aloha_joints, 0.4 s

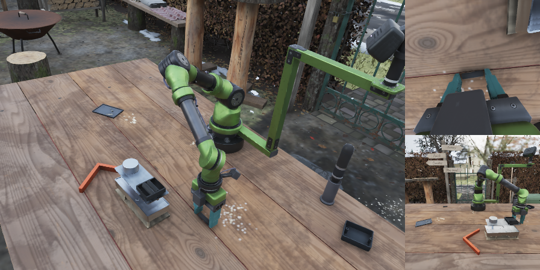R joints 1 55 62 103 -76 70 59, 317 288 22, -1 0 -100, 8 -100 0, 56. Camera 760 763 756, -53 -63 -56, -79 60 7
[0.026, 0.959, 1.079, 1.796, -1.325, 1.225, 1.030, 0.59]

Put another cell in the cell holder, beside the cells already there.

[0.028, 0.954, 1.083, 1.795, -1.321, 1.229, 1.025, 0.63]
